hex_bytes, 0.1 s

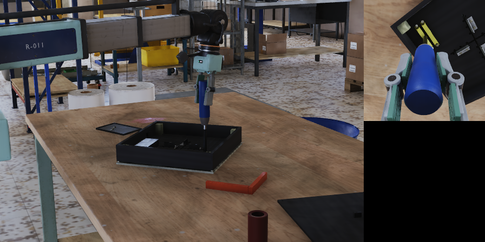R 55 379 1741, -12 99 -10, -60 0 80, 31. Base. Camera 583, -1 25 97, 100 2 0

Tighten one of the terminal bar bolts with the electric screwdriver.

7ED7F8809800800800C69800800800
